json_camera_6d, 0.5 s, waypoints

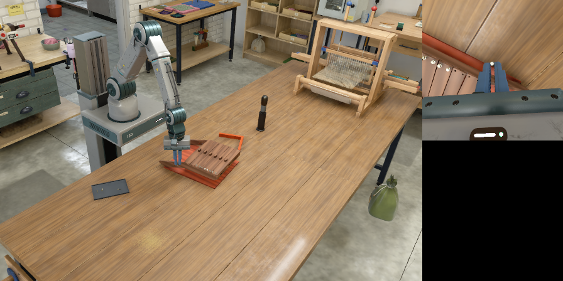R -146 93 1658, -1 87 49, -100 1 -4, 6. Base. Camera 1863, 4 -83 -55
{"arm": {"position": [-0.146, 0.093, 1.658], "rotation": [0.045, 0.486, -0.873, -0.999, 0.014, -0.044], "gripper": 0.006}, "base": [0.000, 0.000, 0.000]}

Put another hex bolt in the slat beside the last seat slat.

{"arm": {"position": [-0.093, 0.075, 1.665], "rotation": [0.335, 0.271, -0.903, -0.940, 0.163, -0.300], "gripper": 0.000}, "base": [0.000, 0.000, 0.000]}
